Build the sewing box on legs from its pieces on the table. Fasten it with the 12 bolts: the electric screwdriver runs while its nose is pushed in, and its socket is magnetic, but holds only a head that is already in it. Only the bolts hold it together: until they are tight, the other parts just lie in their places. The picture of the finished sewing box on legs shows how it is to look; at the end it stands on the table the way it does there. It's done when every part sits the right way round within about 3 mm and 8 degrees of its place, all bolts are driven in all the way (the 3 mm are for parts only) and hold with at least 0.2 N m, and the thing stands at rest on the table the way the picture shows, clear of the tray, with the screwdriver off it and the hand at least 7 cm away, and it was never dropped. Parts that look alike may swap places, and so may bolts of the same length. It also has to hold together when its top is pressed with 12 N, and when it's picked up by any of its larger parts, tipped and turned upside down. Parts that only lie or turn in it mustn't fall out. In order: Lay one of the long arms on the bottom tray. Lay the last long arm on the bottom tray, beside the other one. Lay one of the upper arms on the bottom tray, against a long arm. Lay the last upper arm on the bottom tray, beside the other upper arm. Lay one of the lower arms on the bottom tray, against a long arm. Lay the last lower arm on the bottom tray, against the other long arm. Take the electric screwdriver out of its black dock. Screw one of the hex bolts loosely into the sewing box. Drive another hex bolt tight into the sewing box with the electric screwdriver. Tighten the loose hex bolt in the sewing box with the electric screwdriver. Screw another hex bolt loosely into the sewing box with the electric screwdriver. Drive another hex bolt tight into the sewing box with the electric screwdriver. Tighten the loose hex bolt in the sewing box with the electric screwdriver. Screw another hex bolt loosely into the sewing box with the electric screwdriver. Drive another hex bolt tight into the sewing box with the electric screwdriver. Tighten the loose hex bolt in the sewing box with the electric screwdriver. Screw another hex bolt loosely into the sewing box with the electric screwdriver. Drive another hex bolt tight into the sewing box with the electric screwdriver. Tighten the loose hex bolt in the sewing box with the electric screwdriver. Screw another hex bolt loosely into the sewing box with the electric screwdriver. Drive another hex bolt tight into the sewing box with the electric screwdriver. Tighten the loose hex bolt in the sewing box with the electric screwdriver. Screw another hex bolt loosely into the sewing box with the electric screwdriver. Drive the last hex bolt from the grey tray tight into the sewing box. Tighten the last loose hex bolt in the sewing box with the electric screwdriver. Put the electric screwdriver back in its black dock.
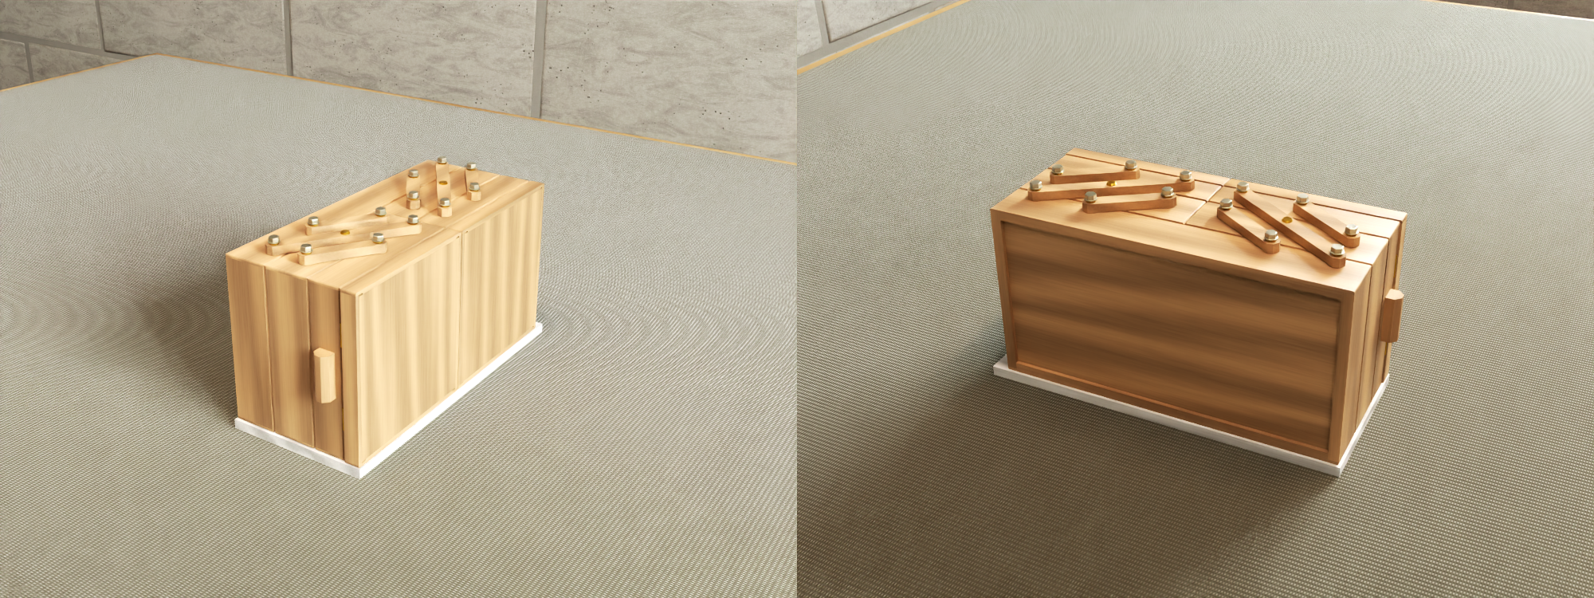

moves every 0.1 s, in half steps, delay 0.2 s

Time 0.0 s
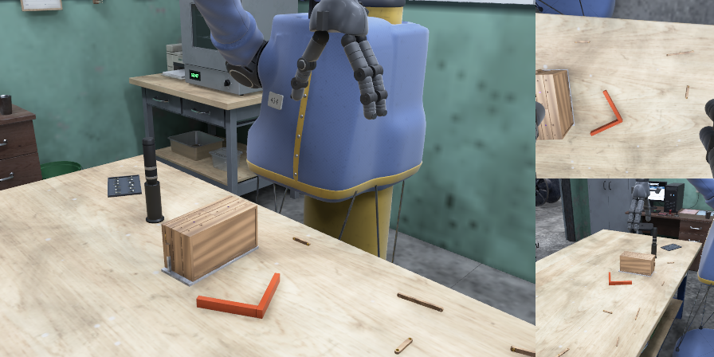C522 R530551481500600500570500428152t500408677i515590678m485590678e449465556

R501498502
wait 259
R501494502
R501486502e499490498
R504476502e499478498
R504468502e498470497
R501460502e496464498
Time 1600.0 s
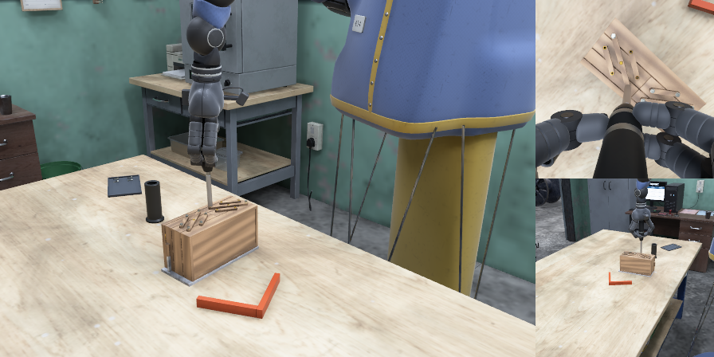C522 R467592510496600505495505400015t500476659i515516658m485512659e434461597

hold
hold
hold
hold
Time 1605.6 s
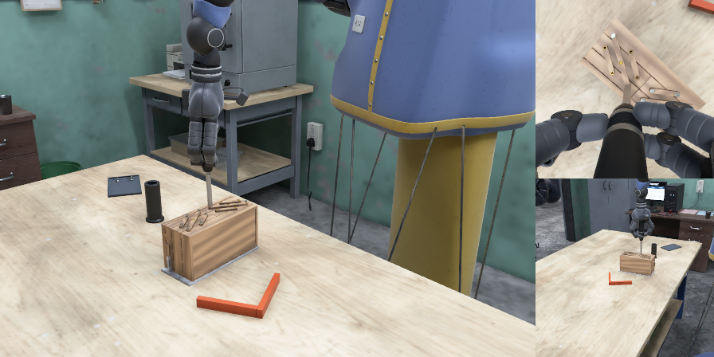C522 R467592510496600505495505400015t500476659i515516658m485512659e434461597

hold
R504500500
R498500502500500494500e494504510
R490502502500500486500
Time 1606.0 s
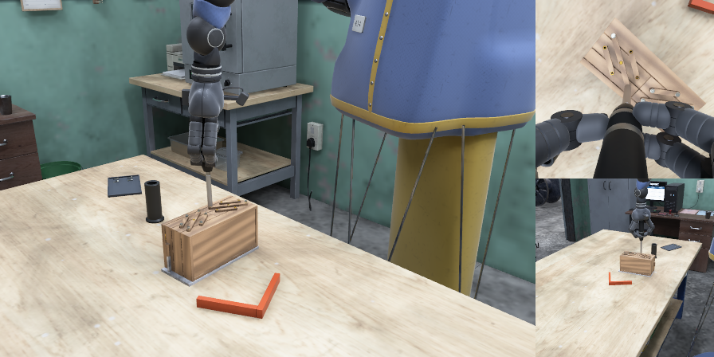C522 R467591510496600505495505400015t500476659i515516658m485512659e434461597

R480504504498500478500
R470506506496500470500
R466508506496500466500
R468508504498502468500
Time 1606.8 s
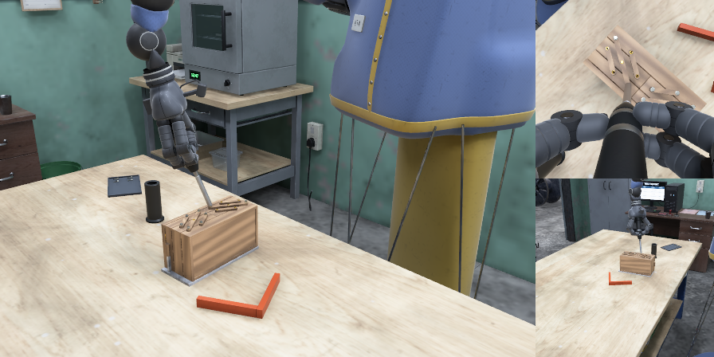C522 R457593511531595502496504400015t500476659i515516658m485513660e426473612

R496476502500500504500e506480500
R494468502502500510500
R496472502502500510500
R498484500
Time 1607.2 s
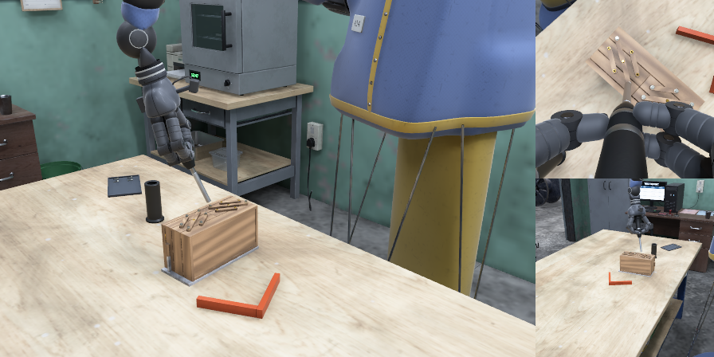C522 R455588511528596503496504400015t500476659i515516658m485513660e426470613

hold
Rm500495498
hold
hold
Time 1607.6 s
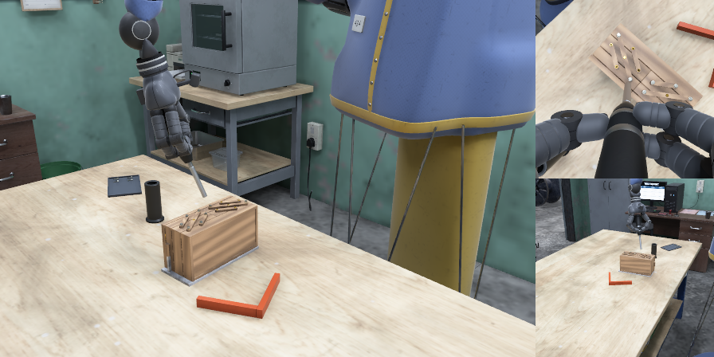C522 R455587511527596503496504400015t500476659i515516658m485513660e427468613

hold
hold
hold
hold
hold
hold
hold
Ri500489494
hold
hold
hold
hold
hold
hold
hold
hold
hold
hold
Rm500494498
hold
hold
hold
hold
hold
Ri500489495
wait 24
Rm500494497
hold
hold
hold
hold
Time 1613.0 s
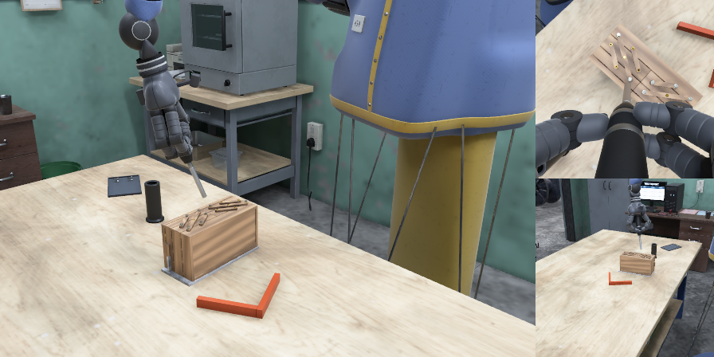C522 R455587511527596503496504400015t500476659i515516658m485513660e427468613

hold
hold
Rm500493497
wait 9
Ri500490495
hold
R506496500498494502500
R510496500494484504500
R516494500490476504500
R520494502490470504500
R518494502490468506500e506482500
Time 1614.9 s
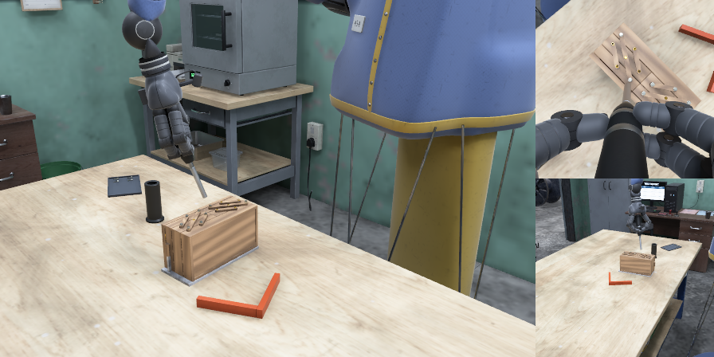C522 R456587511525597502507500400015t500476659i515516658m485513660e427467614

R520494502488466506500
R520494502488466506500
R520494502490464506500
R520494502490464506500
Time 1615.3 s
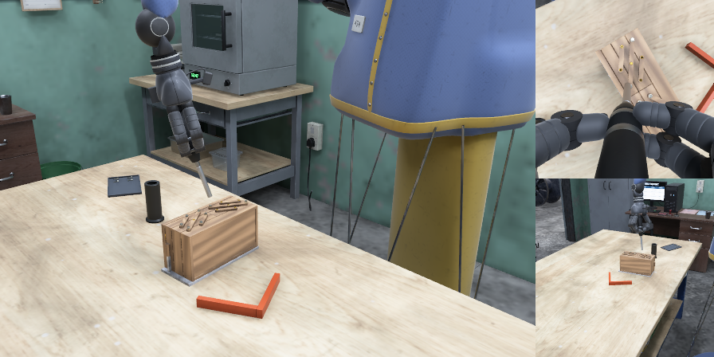C522 R460587512521598499532492406015t500476659i515516658m485513660e428463614

R520494500490466506500e506482500
R520494500490466506500
R520494502490464506500
R520496502490464506500
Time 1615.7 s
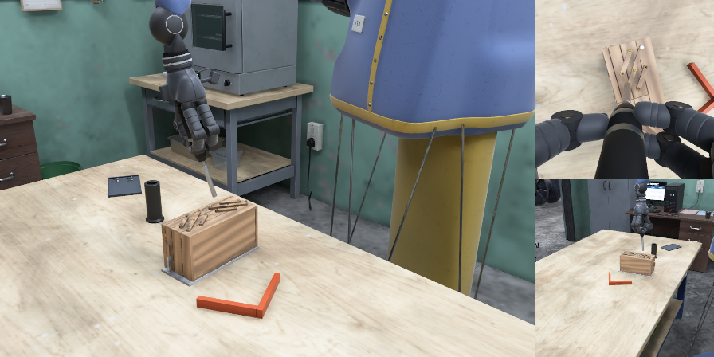C522 R464586512517598497556488418015t500476659i515516658m485513660e430459614

R520496502492464506500
R518496502492466508500e508484496
R520494502492464506500
R520494500492464506500
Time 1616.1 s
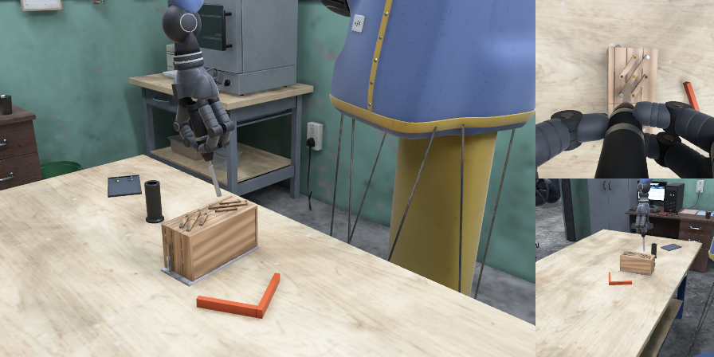C522 R467587513514599495577486438015t500476659i515516658m485513660e431456614

R520496502494464506500
R520496502494464506500
R520494500494464506500e508484496
R520494502494464506500m500493496
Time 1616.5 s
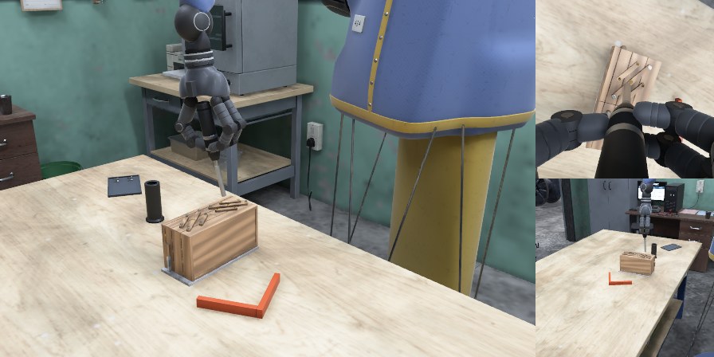C522 R471586514511599493592487462015t500476659i515516658m485513660e432453614

R520496502494464506500
R520496502494464506500
R520496500496464506500e508486492
R520496500496464506500
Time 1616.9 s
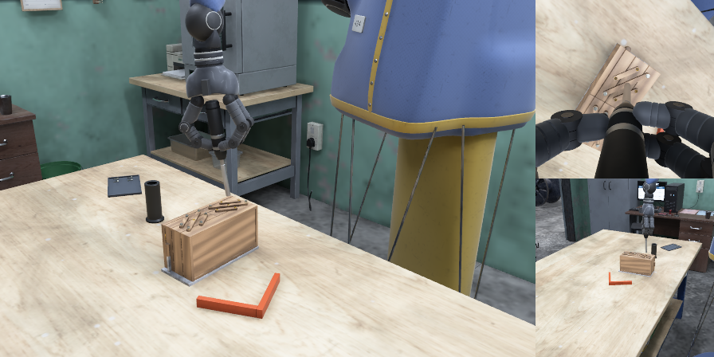C522 R475586514509599491599490489015t500476659i515516658m485513660e434450613

R520496502496464506500
R520496502496464504500
R520496500498464504500e508488490
R520496500498464506500
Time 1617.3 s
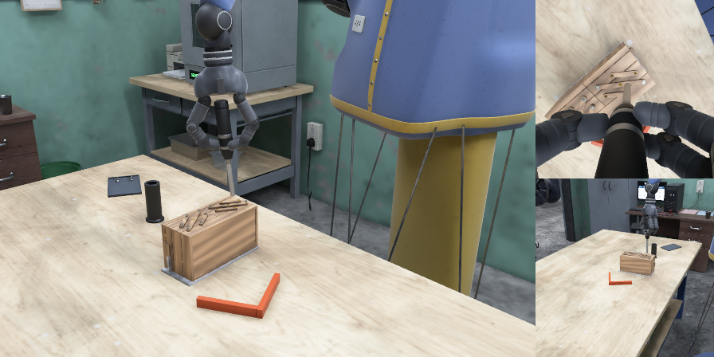C522 R478586515508599490598494517015t500476659i515516658m485513660e436447611

R522496500498464506500
R520496502498464506500
R520496502498464506500e510486488
R520496502498464506500i500490496
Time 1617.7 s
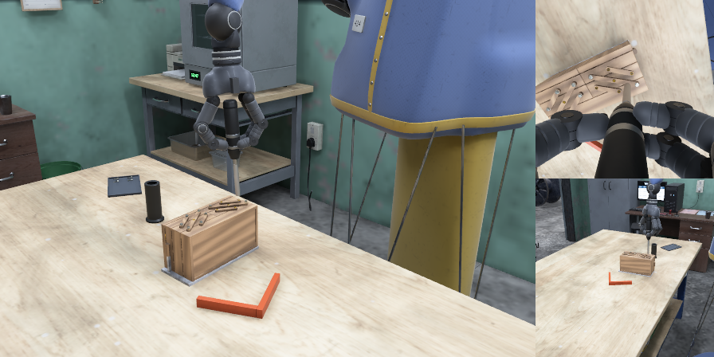C522 R482586515506599490590499544015t500476659i515516658m485513660e438444608

R520496500498464506500
R518496500500466504500
R516496500500470504500
R512502500500478504500m500492496e508494488
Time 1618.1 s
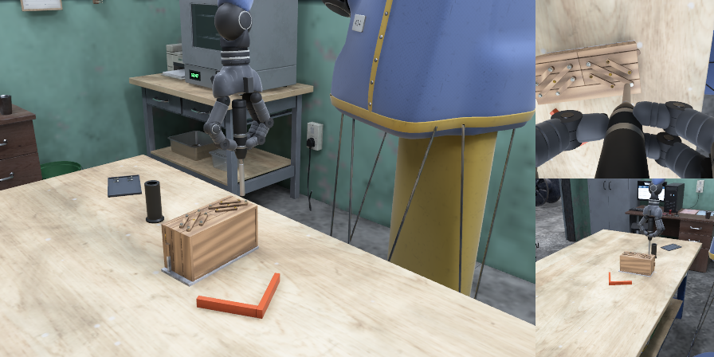C522 R486586515505599491575503566015t500476659i515516658m485513660e441441605

R510506500500486502500
R508506500
R504500500500498500500
hold
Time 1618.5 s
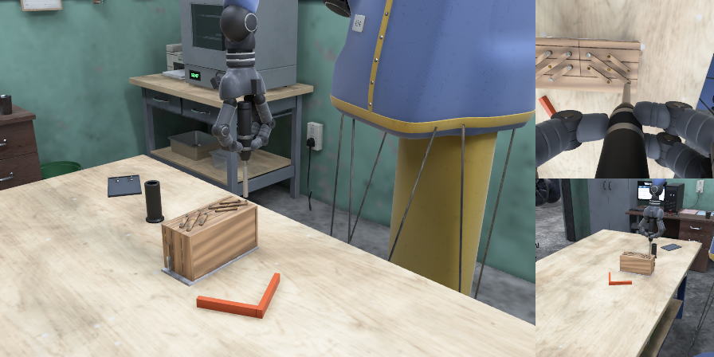C522 R487588516504600491567504575015t500476659i515516658m485513660e442440603

R502496498
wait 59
R502498500
R502502502
R502506502
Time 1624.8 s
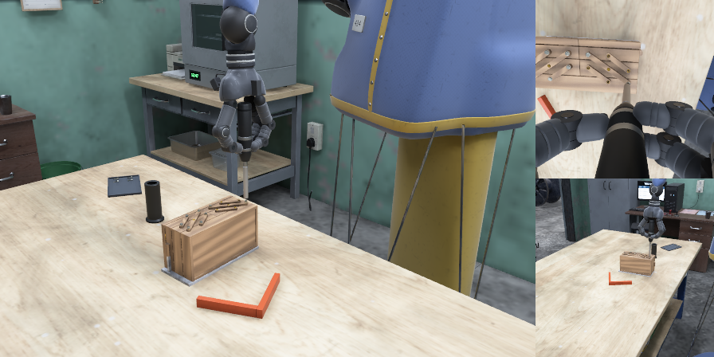C522 R487588516504600491566504575015t500476659i515516658m485513660e442440603

R502508500
R502506498
hold
hold
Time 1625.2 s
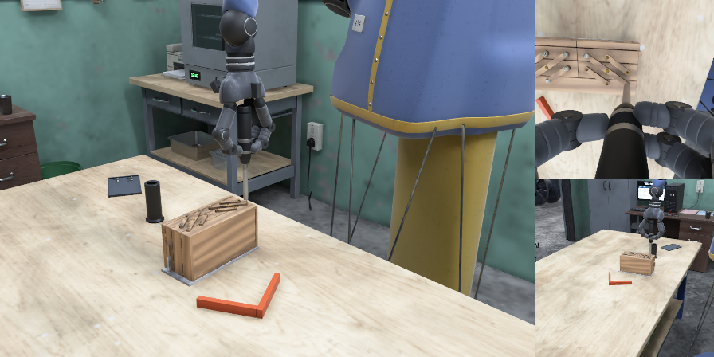C522 R487590516504600491566504575015t500476659i515516658m485513660e441442602

hold
hold
hold
hold
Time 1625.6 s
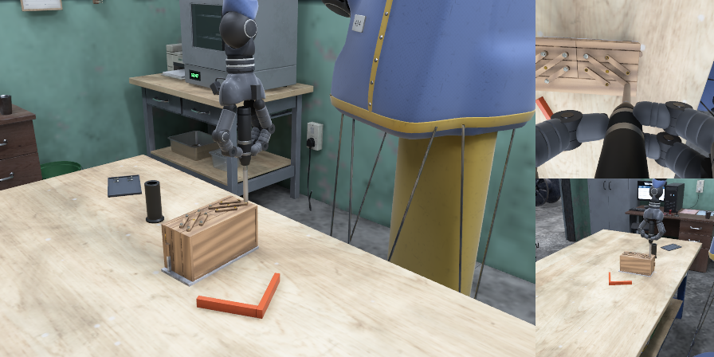C522 R487590516504600491566504575015t500476659i515516659m485513660e441442602

hold
hold
hold
hold
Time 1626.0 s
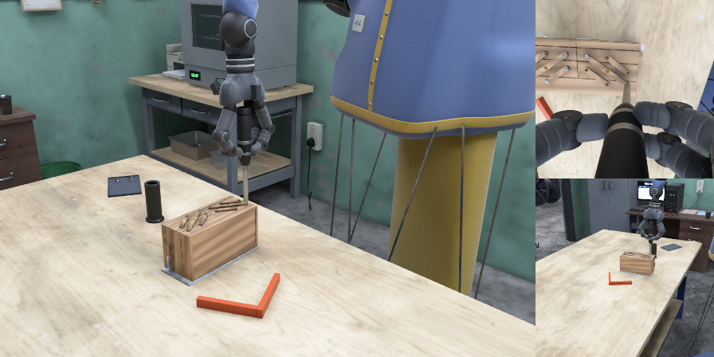C522 R487590516504600491566504575015t500476659i515516659m485513660e441442602

hold
hold
hold
hold
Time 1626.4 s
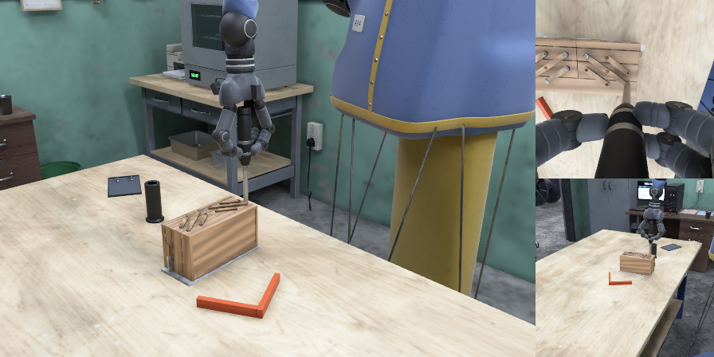C522 R487590516504600491566504575015t500476659i515516659m485513660e441442602

hold
hold
hold
hold
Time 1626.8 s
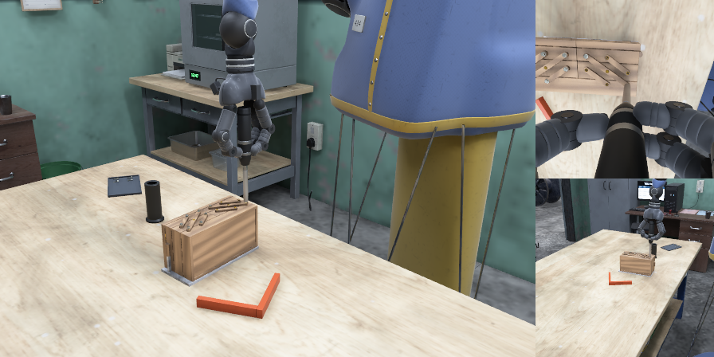C522 R487590516504600491566504575015t500476659i515516659m485513660e441442602

hold
hold
hold
hold
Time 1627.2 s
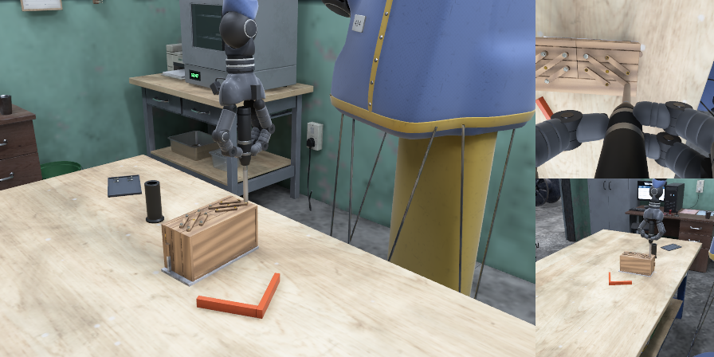C522 R487590516504600491566504575015t500476659i515516659m485513660e441442602

hold
hold
hold
hold
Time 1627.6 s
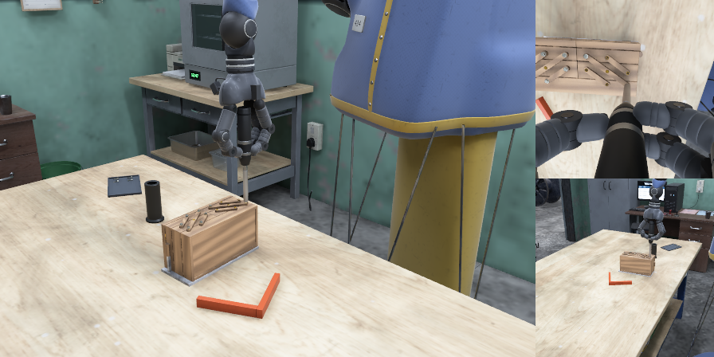C522 R487590516504600491566504575015t500476659i515516659m485513660e441442602

hold
hold
hold
hold
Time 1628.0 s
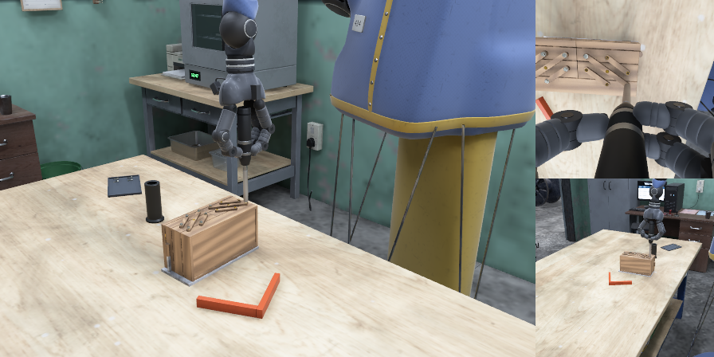C522 R487590516504600491566504575015t500476659i515516659m485513660e441442602

hold
hold
hold
hold
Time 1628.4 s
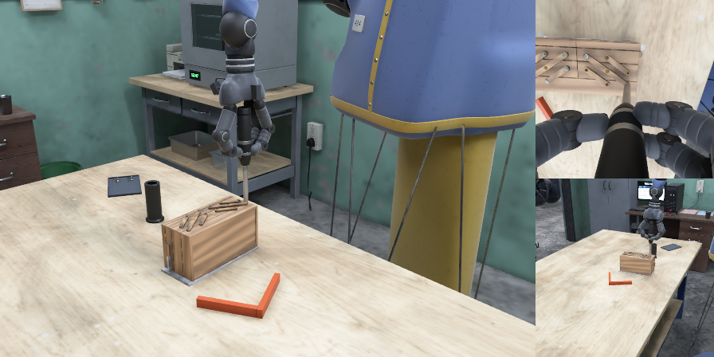C522 R487590516504600491566504575015t500476659i515516659m485513660e441442602

hold
hold
hold
hold
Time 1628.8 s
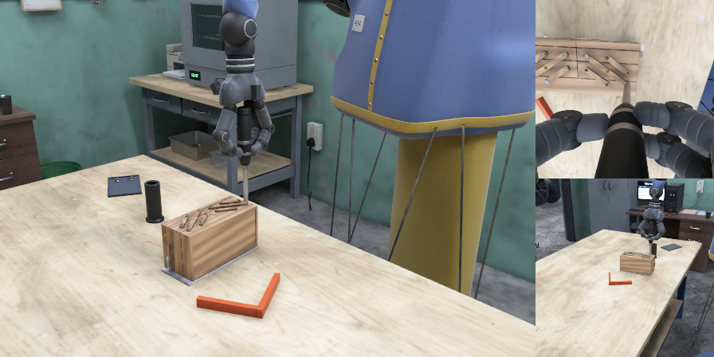C522 R487590516504600491566504575015t500476659i515516659m485513660e441442602

hold
hold
hold
hold
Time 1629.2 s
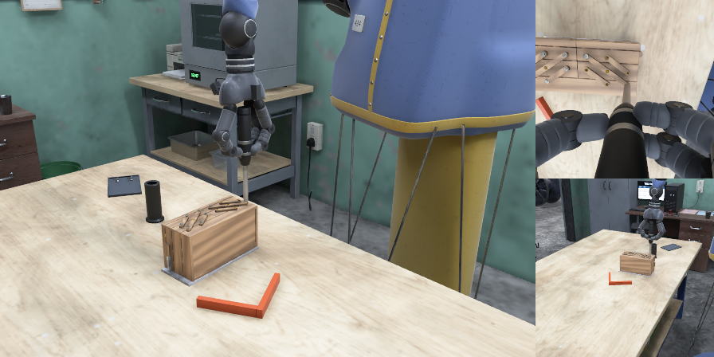C522 R487590516504600491566504575015t500476659i515516659m485513660e441442602

hold
hold
hold
hold
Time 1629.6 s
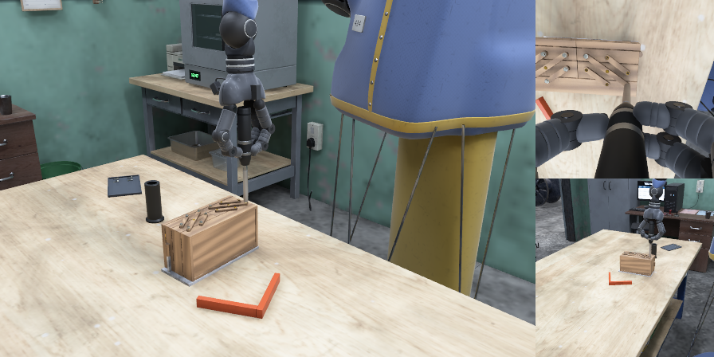C522 R487590516504600491566504575015t500476659i515516659m485513660e441442602

hold
hold
hold
hold
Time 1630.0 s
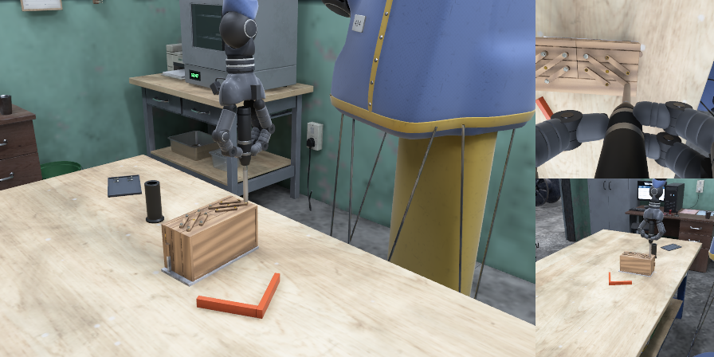C522 R487590516504600491566504575015t500476659i515516659m485513660e441442602

hold
hold
hold
hold
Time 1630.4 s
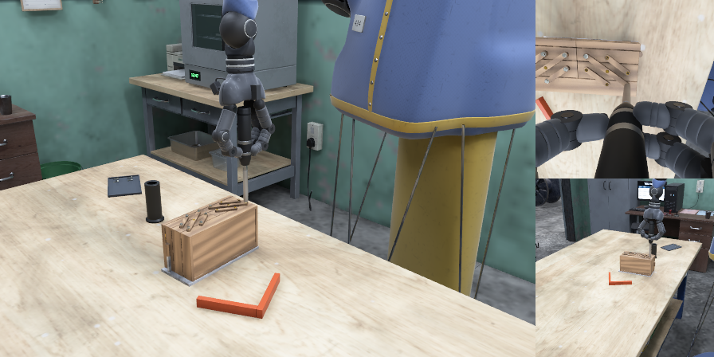C522 R487590516504600491566504575015t500476659i515516659m485513660e441442602

hold
hold
hold
hold
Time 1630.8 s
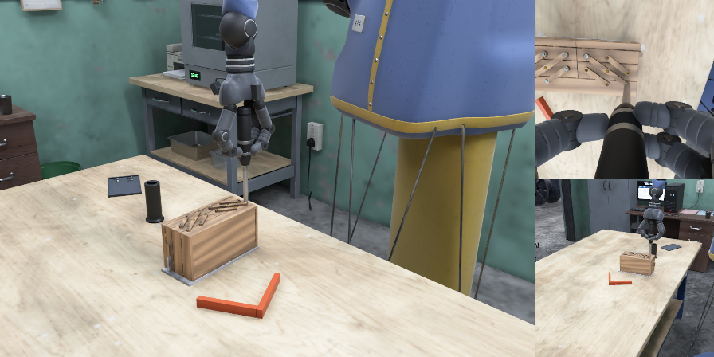C522 R487590516504600491566504575015t500476659i515516659m485513660e441442602

R502500500
R502502500
R504504500
R504506498
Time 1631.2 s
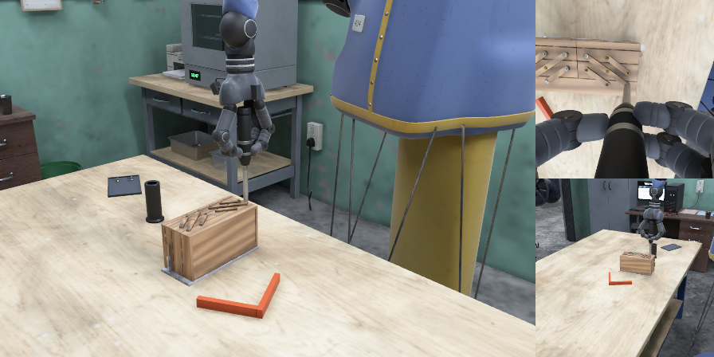C522 R487590516504600491566504575015t500476659i515516658m485513660e441442602

R502506498
R502506498
R502506500
R502506500
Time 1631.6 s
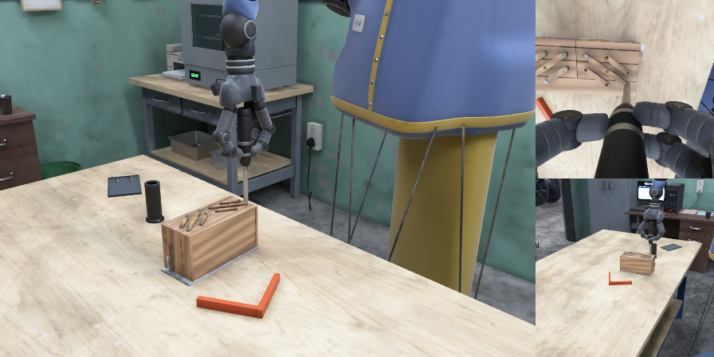C522 R487591516504600491566504575015t500476659i515516658m485513660e441443602

hold
hold
hold
hold
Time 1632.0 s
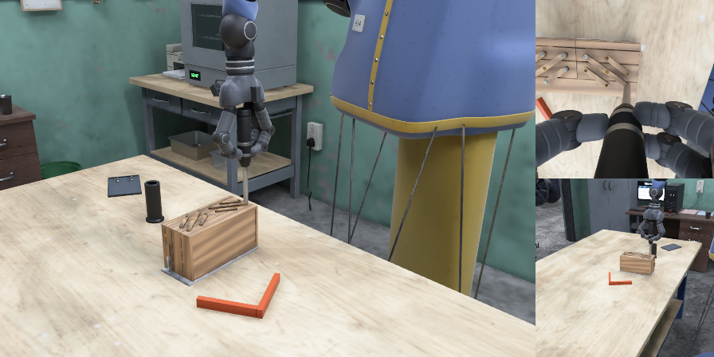C522 R487591516504600491566504575015t500476659i515516658m485513659e441443602

hold
R504506500
hold
hold
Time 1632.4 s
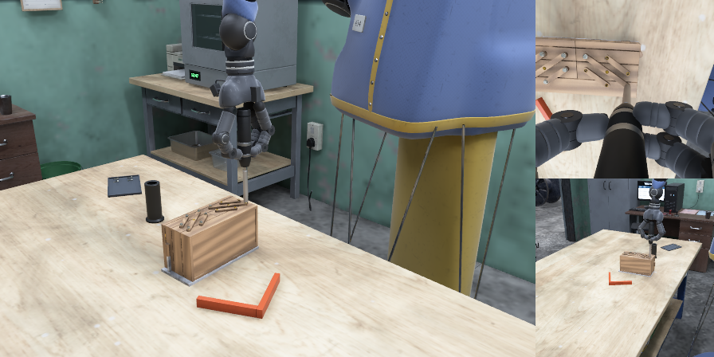C522 R487591516504600491566504575015t500476659i515516658m485513659e440443602

hold
hold
hold
hold
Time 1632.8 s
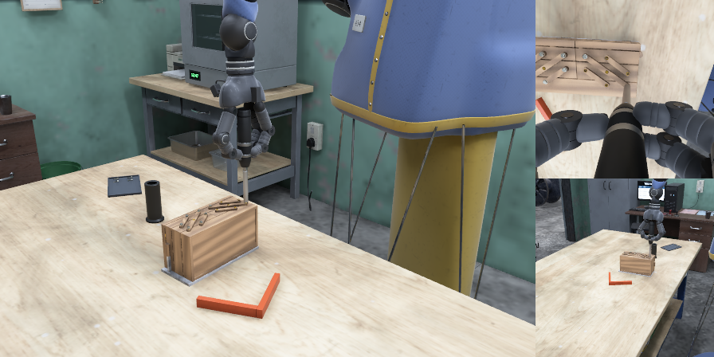C522 R487591516504600491566504575015t500476659i515516658m485513659e440443602

R502506500
hold
hold
R504506498
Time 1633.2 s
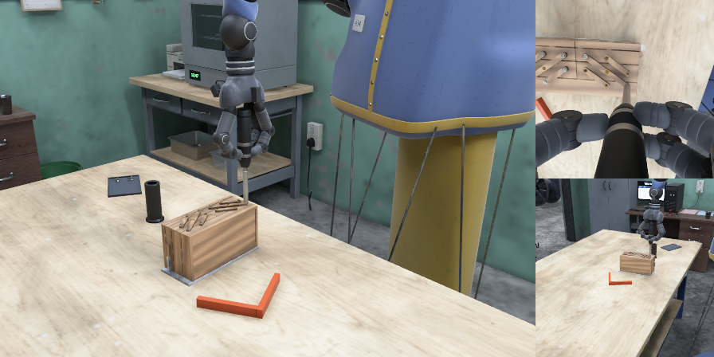C522 R487591516504600491566504575015t500476659i515516658m485513659e440443602

hold
hold
hold
hold
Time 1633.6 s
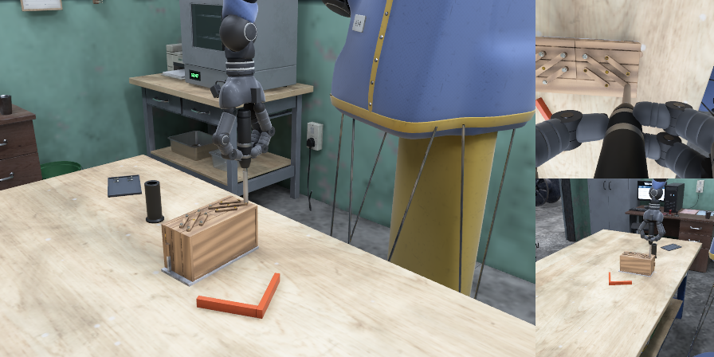C522 R487592516504600491566504575015t500476659i515516658m485513659e440444601

hold
R504506502
hold
R502506500
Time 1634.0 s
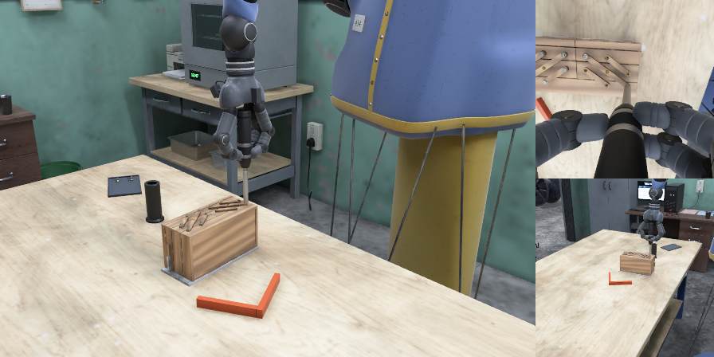C522 R487592516504600491566504575015t500476659i515516658m485513659e440444601

hold
hold
R504506500
hold
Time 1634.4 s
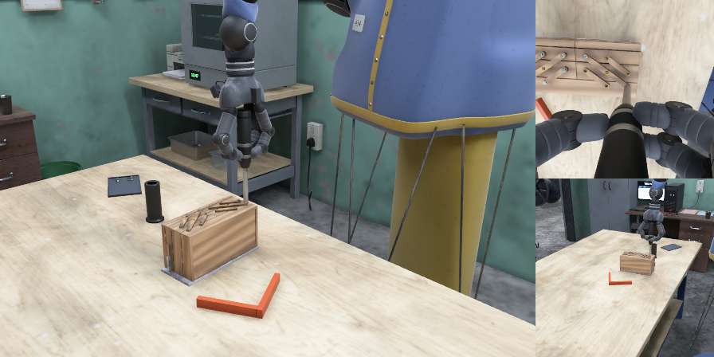C522 R487592516504600491566504575015t500476659i515516658m485513659e440444601

hold
hold
hold
hold
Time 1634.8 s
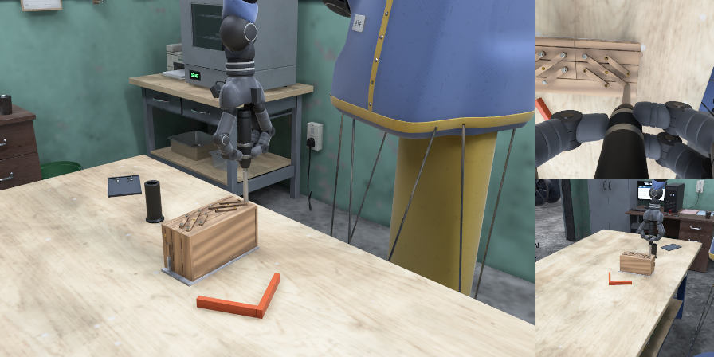C522 R487592516504600491566504575015t500476659i515516658m485513659e440444601

hold
hold
hold
hold
